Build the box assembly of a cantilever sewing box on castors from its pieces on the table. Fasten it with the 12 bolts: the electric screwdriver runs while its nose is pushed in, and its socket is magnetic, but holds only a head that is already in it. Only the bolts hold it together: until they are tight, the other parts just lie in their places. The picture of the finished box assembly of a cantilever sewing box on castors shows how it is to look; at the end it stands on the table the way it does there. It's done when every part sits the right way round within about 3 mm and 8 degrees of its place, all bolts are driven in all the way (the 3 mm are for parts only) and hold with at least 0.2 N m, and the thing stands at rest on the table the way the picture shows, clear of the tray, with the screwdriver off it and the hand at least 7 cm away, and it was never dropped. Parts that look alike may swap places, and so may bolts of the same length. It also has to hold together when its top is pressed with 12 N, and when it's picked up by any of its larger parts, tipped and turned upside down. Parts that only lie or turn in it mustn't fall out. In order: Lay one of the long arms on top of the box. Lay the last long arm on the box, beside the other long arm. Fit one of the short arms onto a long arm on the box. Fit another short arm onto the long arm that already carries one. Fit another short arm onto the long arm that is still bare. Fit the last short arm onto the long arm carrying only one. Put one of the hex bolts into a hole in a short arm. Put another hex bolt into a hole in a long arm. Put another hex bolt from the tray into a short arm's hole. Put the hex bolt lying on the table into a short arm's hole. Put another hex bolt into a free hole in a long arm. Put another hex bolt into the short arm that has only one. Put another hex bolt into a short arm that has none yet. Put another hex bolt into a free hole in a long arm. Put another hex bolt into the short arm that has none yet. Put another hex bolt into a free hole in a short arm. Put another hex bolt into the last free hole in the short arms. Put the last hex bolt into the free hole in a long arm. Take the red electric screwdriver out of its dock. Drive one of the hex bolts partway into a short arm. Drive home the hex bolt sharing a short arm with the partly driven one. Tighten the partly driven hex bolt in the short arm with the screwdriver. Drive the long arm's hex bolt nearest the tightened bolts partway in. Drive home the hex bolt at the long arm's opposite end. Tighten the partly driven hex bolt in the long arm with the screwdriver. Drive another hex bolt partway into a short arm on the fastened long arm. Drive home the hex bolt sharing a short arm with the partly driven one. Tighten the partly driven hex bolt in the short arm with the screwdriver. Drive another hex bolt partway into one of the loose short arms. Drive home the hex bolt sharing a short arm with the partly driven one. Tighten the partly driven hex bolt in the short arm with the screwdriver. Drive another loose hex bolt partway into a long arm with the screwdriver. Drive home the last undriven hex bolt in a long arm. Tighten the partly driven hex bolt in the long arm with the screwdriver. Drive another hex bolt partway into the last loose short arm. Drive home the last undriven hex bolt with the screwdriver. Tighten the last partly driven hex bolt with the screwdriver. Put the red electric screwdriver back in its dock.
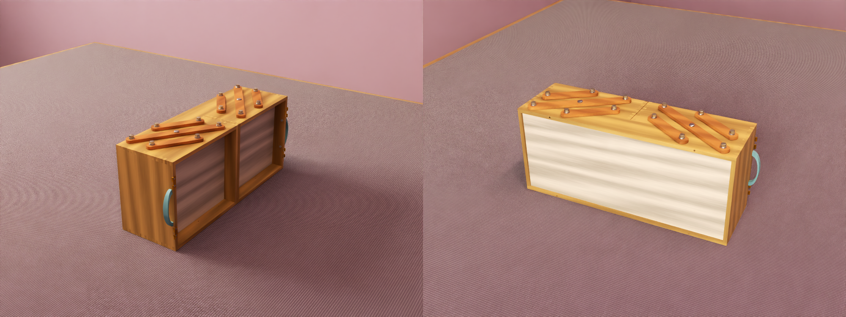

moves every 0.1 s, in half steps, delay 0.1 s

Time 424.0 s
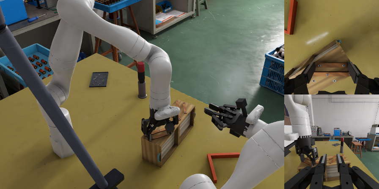C537 R555673462426500567567500574026e609597388 L510701458502600500407502462081e451569456

L479472521
L462474536
L446484552
L435492559
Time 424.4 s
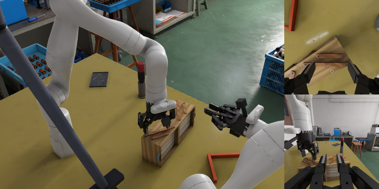C537 R555673462426500567567500574026e609597388 L505696463502600500407502462081e445565459

L428500568
L424500573500502500460
L422500576500502500460
L421500578500500500460
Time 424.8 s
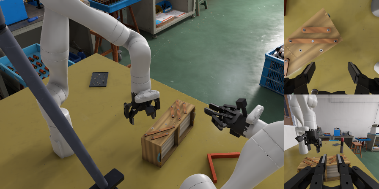C537 R555673461426500567567500574026e609597388 L491695476502600500407502463081e434561467

L421500578502500501460
L419500577502500501468
L421500578
L419500579
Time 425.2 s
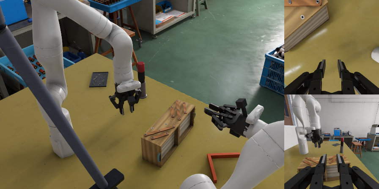C537 R555673461426500567567500574026e609597388 L474695492502600500407502463025e423559473

L419500579502502501500
L422502579
L425502576
L429500574
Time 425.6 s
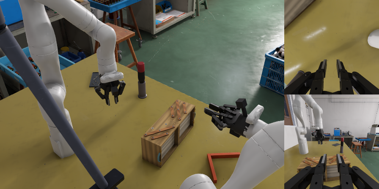C537 R555673461426500567567500574026e609597388 L457695509503600500407502464027e415558476

L431500568
L433500565502502501500
L435502566
L436502567
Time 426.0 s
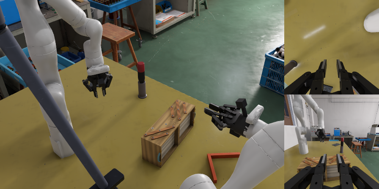C537 R555673461426500567567500574026e609597388 L443695523503600500406503465027e414558478

L435500566e525504529
L432498566
L430498565
L431502563
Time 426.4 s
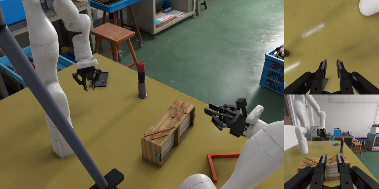C537 R555673461426500567567500574026e609597388 L429695537502600500406502465027e419559483

L433506565
L433514565500502500500
L431522568
L429530569
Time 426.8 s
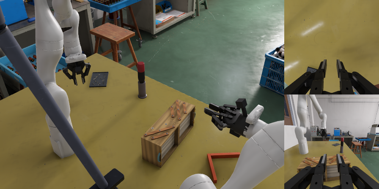C537 R555673461426500567567500574026e609597388 L414697550502600500406502466027e426561496

L427534573502500501500
L424534573
L424534573
L425534571
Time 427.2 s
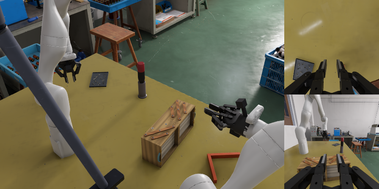C537 R555673461426500567567500574026e609597388 L399704565502600500406501466027e426569517

L430534565501502498500
L434536563
L439538559
L447542553
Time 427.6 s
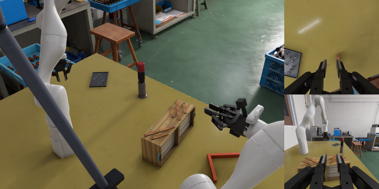C537 R555673461426500567567500574026e609597387 L384711579502600500406502467027e419578535

L459540537502500501500
L477536520
L491526508
L499516504
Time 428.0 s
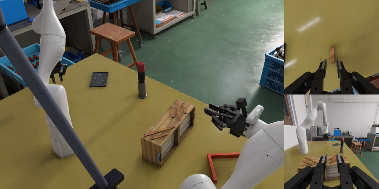C537 R555673461426500567567500574026e609597388 L375719587502600499406502467027e413586546

hold
hold
hold
hold
